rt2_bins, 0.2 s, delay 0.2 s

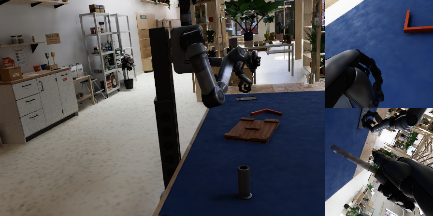R 482 80 321, 95 6 -31, -9 99 -10, 0, tips 68 95 79, 23 31 74, 6 27 64, -12 25 62. L 417 385 87, -25 -11 -96, -91 36 20, 0, tips 17 -41 107, 24 -52 109, 6 -44 68, -13 -42 60. Base. Camera 38 -1691 576, -10 96 -25, 99 7 -11

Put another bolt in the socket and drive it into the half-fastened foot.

0 128 128 128 128 128 128 255 128 128 128 128 128 128 128 128 128 128 128 128 129 112 133 119 119 103 255 128 128 128 128 128 128 128 128 128 128 128 128 128 128 128
